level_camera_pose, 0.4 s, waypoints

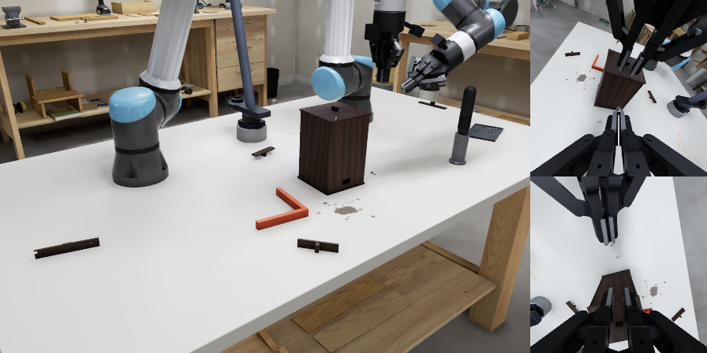R 297 261 1195, 0 100 0, 30 0 -96, 13. L 380 302 1240, -80 51 -30, -51 -34 78, 2. Camera 544, 0 42 91, 100 0 0
R574565549500600500530500404013 L595576560420551470449466578002

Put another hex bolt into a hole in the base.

R575565549 L583578552413542474470499596000
